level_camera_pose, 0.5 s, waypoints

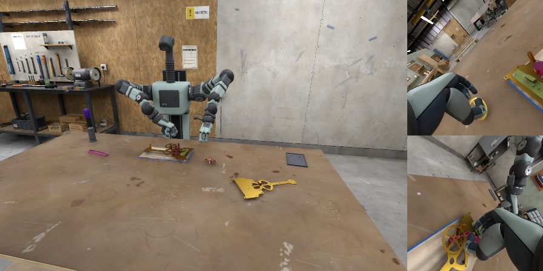R -190 435 1170, 8 100 -3, 100 -8 0, 5, tips 15 27 90, 15 53 92, 6 37 62, -9 34 55. L -12 436 1075, -13 98 -13, 17 15 97, 5, tips 15 -27 90, 15 -53 92, 6 -36 62, -9 -34 55. Base. Camera 526, 0 34 94, 100 0 0
R452609542508600497600492500005t500500500i500500500m500500500r500500500 L497609519487598487517515597005t500500500i500500500m500500500r500500500 B500500500

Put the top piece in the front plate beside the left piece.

R452609543508600497600492500005i500500499 L509603506500600499508501600006
